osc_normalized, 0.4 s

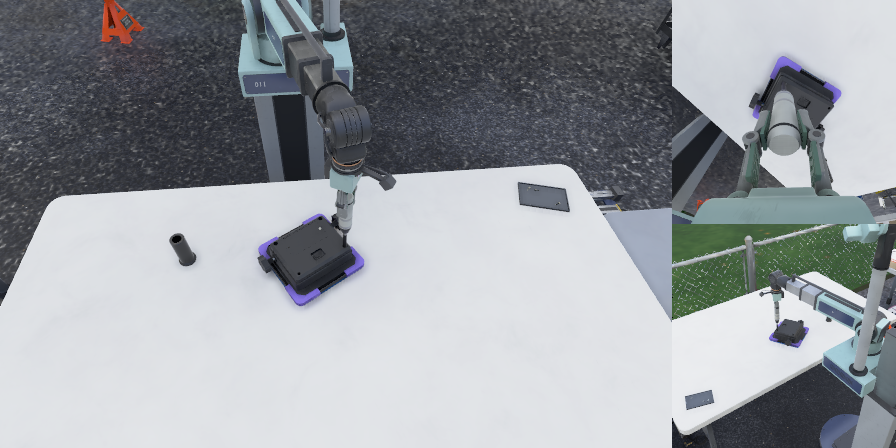R 665 145 243, 0 0 -100, 88 -47 0, 33. Base. Camera 1258 71 949, -61 5 -79, 9 100 0

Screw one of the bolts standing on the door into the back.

[-0.017, -0.004, -0.033, -0.006, -0.012, 0.000, 0.51, 0.000, 0.000, 0.000]
